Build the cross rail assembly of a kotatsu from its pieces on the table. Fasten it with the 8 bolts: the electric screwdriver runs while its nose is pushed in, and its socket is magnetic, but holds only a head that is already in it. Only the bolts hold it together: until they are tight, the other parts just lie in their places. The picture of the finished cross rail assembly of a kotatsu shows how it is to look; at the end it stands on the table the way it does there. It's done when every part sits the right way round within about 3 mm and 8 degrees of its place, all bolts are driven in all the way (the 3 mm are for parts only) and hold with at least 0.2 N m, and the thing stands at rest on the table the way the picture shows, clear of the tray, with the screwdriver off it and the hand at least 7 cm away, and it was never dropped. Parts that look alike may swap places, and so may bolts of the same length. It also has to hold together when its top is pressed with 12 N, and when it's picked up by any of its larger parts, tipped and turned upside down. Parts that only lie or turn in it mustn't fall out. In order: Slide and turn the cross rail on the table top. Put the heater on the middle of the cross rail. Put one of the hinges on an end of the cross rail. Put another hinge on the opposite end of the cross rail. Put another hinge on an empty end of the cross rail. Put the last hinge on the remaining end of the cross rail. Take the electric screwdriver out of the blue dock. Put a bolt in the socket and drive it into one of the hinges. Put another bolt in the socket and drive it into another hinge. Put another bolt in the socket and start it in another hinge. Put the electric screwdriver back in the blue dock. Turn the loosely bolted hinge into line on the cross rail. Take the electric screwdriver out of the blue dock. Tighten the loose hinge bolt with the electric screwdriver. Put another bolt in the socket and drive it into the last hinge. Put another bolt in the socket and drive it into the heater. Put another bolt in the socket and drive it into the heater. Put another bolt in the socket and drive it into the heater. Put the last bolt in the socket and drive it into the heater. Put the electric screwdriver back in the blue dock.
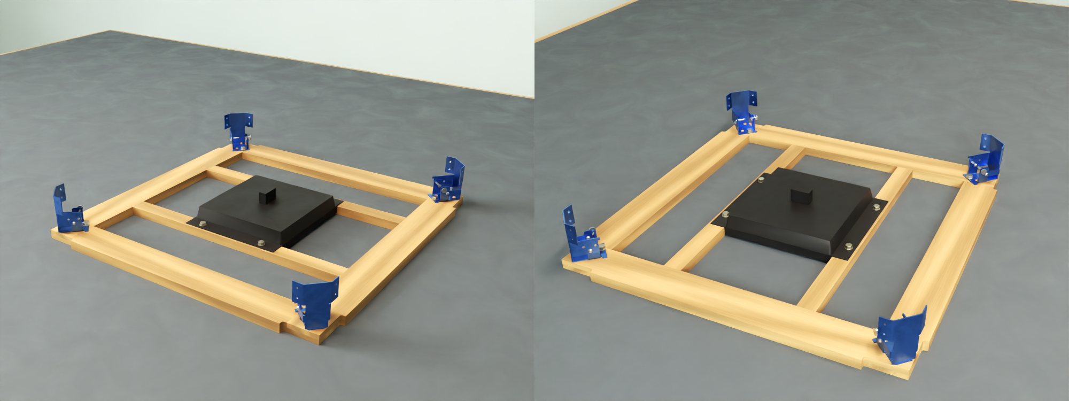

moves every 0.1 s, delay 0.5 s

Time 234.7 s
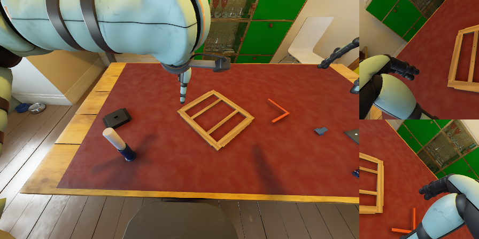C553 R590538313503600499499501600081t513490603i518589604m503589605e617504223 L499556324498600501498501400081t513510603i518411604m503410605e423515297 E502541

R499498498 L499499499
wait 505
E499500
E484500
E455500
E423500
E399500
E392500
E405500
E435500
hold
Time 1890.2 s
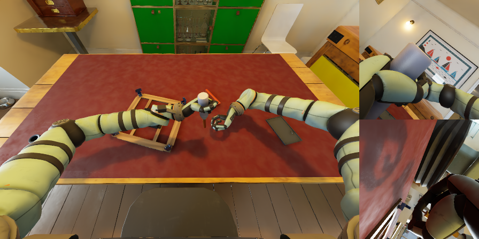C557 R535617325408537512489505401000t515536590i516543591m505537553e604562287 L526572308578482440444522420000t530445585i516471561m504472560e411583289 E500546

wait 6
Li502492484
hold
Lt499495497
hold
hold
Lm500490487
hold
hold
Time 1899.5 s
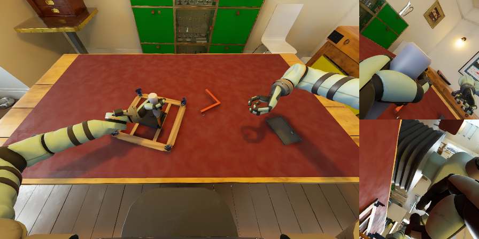C557 R567590329408537512489505401002t514529591i515550592m505537562e615546279 L484589326598496479479506402000t531445586i516471561m504472560e381580266 E500546

hold
Lt498495497
Lm499490488
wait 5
Lt497495497
hold
hold
hold
Lm501490487
hold
hold
hold
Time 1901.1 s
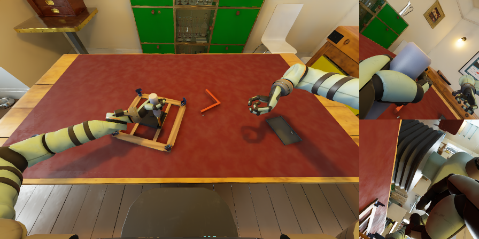C557 R567590329408537512489505401002t514529591i515550592m505537562e615546279 L484589326598496479479506402000t530445586i516471561m505472560e381580266 E500546

hold
hold
Lm500490487
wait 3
L500499499
L500501498i501491485m499490487
L499502498
L499502499
L499503499500500500500
hold
L499502500
hold
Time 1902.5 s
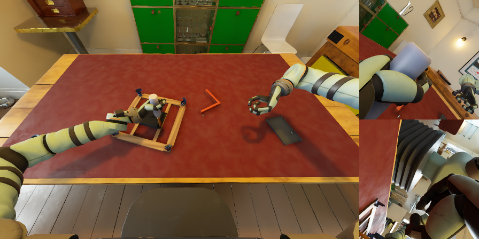C557 R567590329408537512489505401002t514529591i515550592m505537562e615546279 L484590326598496479479506402000t530445586i516471561m504472560e381581266 E500546

Lm500490487
L499502500t499496497
L498502500i502492484
hold
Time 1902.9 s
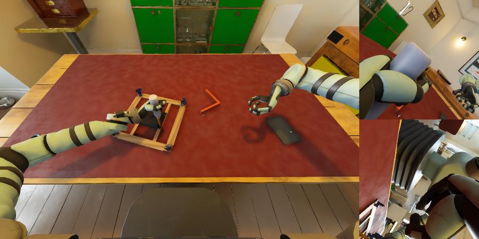C557 R567590329408537512489505401002t514529591i515550592m505537562e615546279 L484590326598496479479506402000t530445586i516471561m504472560e382581266 E500546

hold
L498502499
Lm500490487
L499502499
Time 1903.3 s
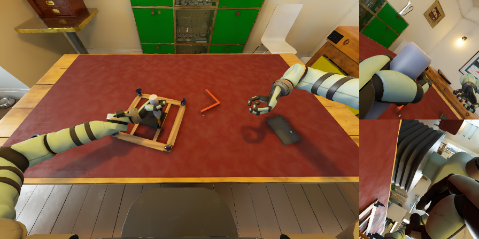C557 R567590329408537512489505401002t514529591i515550592m505537562e615546279 L483591327598496479479506402000t530445585i516471561m504472560e382581267 E500546

hold
Lt498496498
hold
hold
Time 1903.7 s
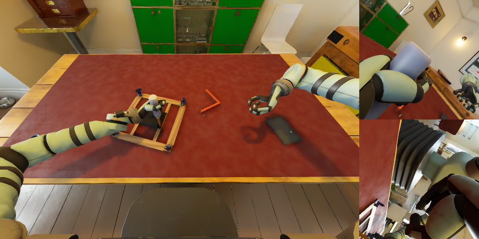C557 R567590329408537512489505401002t514529591i515550592m505537562e615546279 L483591327598496479479506402000t531445585i516471561m505472560e381581266 E500546

hold
hold
Le501495505
hold
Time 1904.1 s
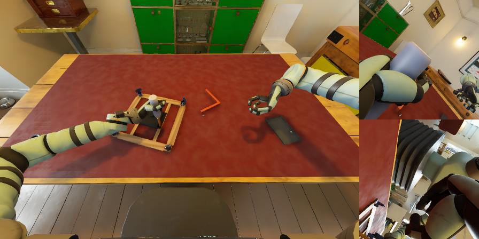C557 R567590329408537512489505401002t514529591i515550592m505537562e615546279 L483591326598496479479506402000t531445585i516471561m505472560e381581266 E500546

L499502500
hold
L499502499
hold
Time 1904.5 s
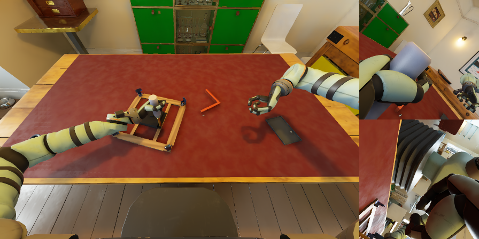C557 R567590329408537512489505401002t514529591i515550592m505537562e615546279 L483591326598496479479506402000t531445585i516471561m505472560e381580267 E500546

L499502499
hold
L499503499
hold
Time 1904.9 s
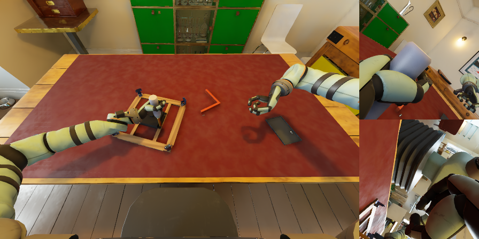C557 R567590329408537512489505401002t514529591i515550592m505537562e615546279 L483591327598496479479506402000t531445585i516471561m505472560e381579267 E500546

hold
hold
hold
hold
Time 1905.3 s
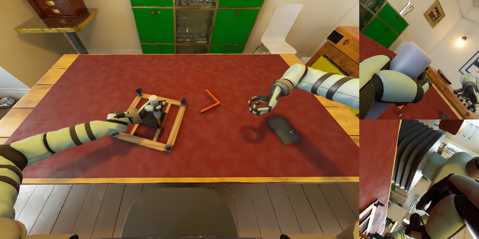C557 R567590329408537512489505401002t514529591i515550592m505537562e615546279 L483591327598496479479506402000t531445585i516471561m505472560e381580267 E500546

hold
hold
hold
hold
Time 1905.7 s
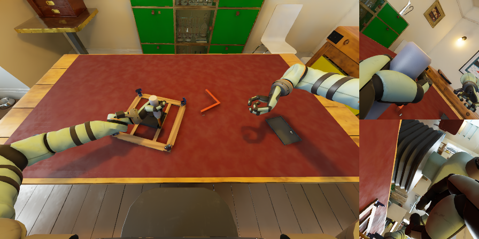C557 R567590329408537512489505401002t514529591i515550592m505537562e615546279 L483592326598497479479506402000t531445585i516471561m505472560e381580267 E500546

Le501496505
hold
hold
hold
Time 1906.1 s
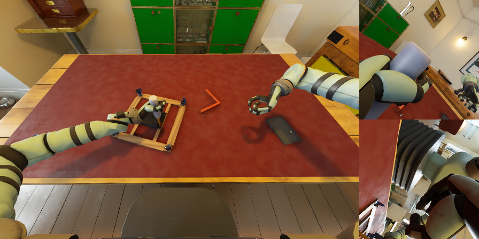C557 R567590329408537512489505401002t514529591i515550592m505537562e615546279 L483592327598497479479506402000t531445585i516471561m505472560e381580267 E500546

Lt498495498
hold
hold
hold
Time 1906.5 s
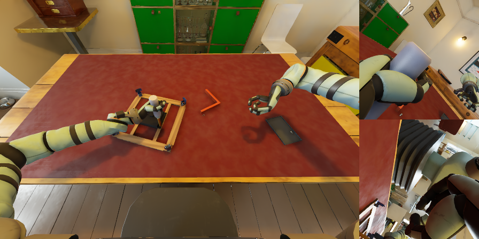C557 R567590329408537512489505401002t514529591i515550592m505537562e615546279 L483591326598497479479506402000t531445586i516471561m505472560e381578268 E500546

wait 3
Lm500491487
hold
Lt497495496
hold
hold
Lt498495497
hold
hold
L499499500i501491485
L500495500
L500492499
L500490498
L500485498
L500481497t498496498
L500474498
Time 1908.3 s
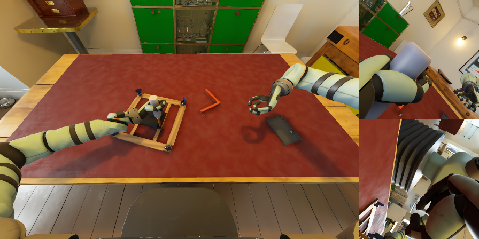C557 R567590329408537512489505401002t514529591i515550592m505537562e615546279 L484591327598497479479506402000t530445585i516471561m505472560e381578268 E500546

L499469499i502492485
L499472499
L499480499
L500489498
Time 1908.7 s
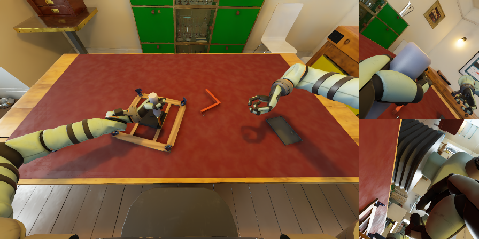C557 R567590329408537512489505401002t514529591i515550592m505537562e615546279 L484586326598496479479506402000t530445585i516471561m505472560e380576268 E500546

L500495498
hold
hold
hold
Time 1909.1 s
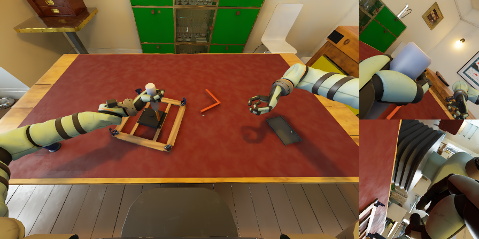C557 R567590329408537512489505401002t514529591i515550592m505537562e615546279 L484575326598496479479506402000t530445585i516471561m505472560e378570268 E500546

hold
hold
hold
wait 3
Li502492485
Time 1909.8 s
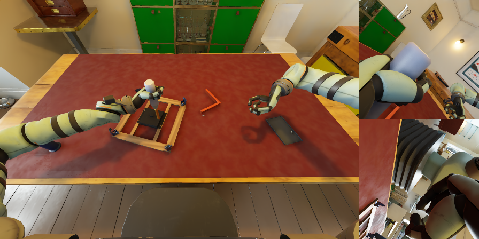C557 R567590329408537512489505401002t514529591i515550592m505537562e615546279 L484573326598495479479506402000t531445585i516471561m505472560e378570268 E500546

hold
hold
Lt499495497
hold
hold
hold
hold
hold
hold
hold
hold
hold
hold
hold
hold
hold
hold
hold
hold
Lt498495497
hold
Li502492484
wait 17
Lt497495497
hold
hold
hold
hold
hold
hold
Lt498495497
hold
hold
hold
hold
hold
hold
hold
hold
hold
hold
hold
hold
Lt499495497
hold
hold
hold
hold
hold
hold
hold
hold
hold
hold
Lt498495497
hold
hold
hold
hold
hold
Li501491485
hold
hold
Lt498495497
hold
Lt497495497
hold
hold
Li502492485
hold
hold
hold
hold
hold
Lt499495497
hold
hold
Li502492485
hold
hold
hold
hold
hold
hold
hold
hold
hold
Lm500490488
hold
hold
hold
hold
hold
hold
hold
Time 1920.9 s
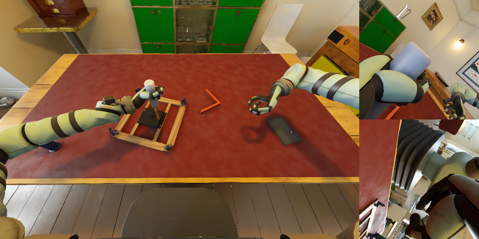C557 R567590329408537512489505401002t514529591i515550592m505537562e615546279 L484573326598495479479506402000t530445585i516471561m505472560e378570268 E500546

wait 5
Lm500490487
hold
hold
hold
hold
Li502492484
hold
B501495500
B502483500
Lt498494497 B504470500
B505462500
B504465500
B503477500
hold
hold
